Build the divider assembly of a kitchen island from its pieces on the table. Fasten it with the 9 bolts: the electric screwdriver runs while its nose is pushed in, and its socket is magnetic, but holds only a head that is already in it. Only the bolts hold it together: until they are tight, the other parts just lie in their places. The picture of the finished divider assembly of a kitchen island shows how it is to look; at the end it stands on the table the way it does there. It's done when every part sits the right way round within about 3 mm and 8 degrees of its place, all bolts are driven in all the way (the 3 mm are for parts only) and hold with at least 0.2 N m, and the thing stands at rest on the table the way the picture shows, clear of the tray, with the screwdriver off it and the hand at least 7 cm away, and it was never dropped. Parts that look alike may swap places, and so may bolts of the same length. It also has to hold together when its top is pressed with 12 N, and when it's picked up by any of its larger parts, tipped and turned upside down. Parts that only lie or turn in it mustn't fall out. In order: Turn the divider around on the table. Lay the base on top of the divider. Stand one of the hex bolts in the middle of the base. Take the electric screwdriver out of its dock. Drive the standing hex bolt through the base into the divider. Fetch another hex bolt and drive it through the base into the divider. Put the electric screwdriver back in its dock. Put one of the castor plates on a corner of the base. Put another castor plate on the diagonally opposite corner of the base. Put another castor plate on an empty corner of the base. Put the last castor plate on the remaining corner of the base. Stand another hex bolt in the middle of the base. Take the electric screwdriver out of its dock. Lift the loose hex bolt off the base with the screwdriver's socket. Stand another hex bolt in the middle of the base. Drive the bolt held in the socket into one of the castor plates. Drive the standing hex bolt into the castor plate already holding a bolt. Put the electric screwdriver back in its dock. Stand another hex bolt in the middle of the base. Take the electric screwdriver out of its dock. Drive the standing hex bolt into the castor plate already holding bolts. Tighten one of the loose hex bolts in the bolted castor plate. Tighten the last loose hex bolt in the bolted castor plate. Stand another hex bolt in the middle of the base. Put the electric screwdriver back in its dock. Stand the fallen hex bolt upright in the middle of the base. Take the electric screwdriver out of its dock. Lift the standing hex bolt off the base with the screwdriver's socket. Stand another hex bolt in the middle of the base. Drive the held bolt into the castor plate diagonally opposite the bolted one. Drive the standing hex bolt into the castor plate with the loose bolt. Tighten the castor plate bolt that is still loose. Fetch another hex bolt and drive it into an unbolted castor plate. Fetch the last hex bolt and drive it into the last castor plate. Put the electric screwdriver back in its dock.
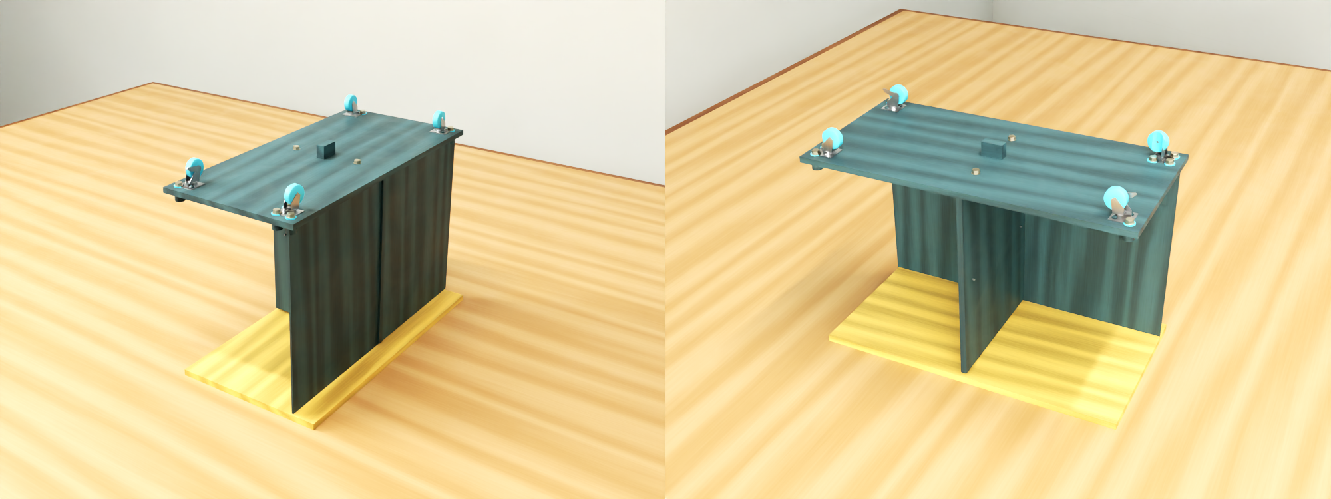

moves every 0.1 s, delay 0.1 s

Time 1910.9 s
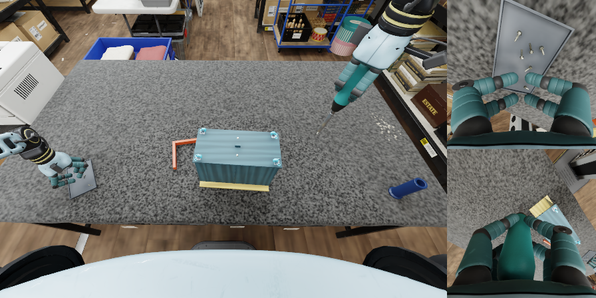C558 R569568333505600500430503429006t522489628i519511629m481504626r481492627e615538275 L358665318514598489567499574008t519512609i519488609m481488609r481512609e381563269 E500558

hold
hold
hold
hold
